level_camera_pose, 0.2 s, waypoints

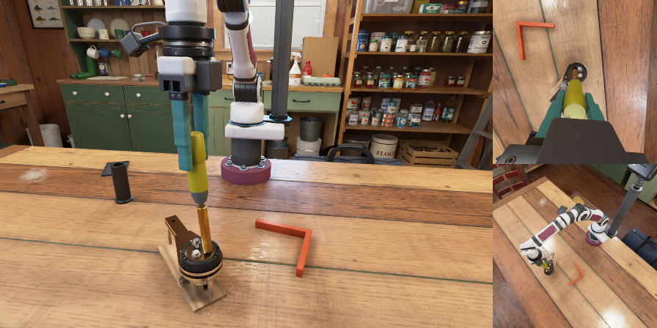R -75 146 382, -1 100 -1, -37 -1 -93, 34. Camera 395, 0 38 93, 100 -1 0
R481536345499600499463499407034

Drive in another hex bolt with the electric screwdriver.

R481538346498600500462499407024
